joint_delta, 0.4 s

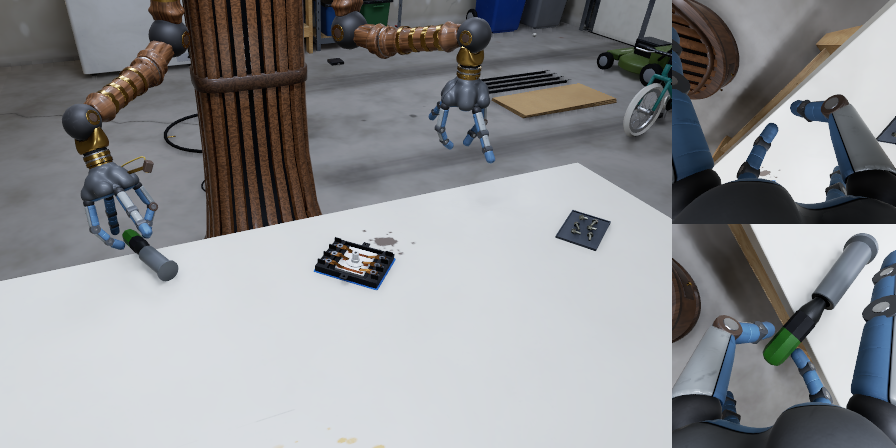R joints 12 -11 24 94 30 -70 28, 479 -439 17, 43 18 -88, 34 -94 -3, 43, tips 0 -32 178, 142 0 161, 0 30 179, -146 0 157. L joints -4 0 29 104 0 -104 -115, 490 433 129, 0 0 -100, 0 100 0, 33, tips 0 26 179, 146 0 157, 0 -26 179, -144 0 159. Torso joints 582. Base. Camera 1609 -367 745, -77 31 -56, 36 93 1

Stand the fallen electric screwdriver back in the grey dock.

R500500500500500500500487t500506500i504500496m500492500r500500500 L500500500500500500500501t500500500i500500500m500500500r498500498 B500500500
